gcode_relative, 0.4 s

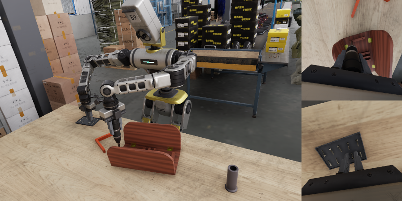R 330 -380 792, 0 0 -100, -6 100 0, 14. L 525 58 944, 1 0 -100, -97 23 -1, 38. Base. Camera 1087 664 1462, -74 -52 -43, -53 84 -10

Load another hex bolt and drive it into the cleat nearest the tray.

T1 G91 G1 X4.8 Y0.0 Z-8.3 A0.0 B0.0 C-0.2 S14.1
T2 G91 G1 X0.0 Y0.0 Z0.0 A0.0 B0.0 C0.0 S0.0
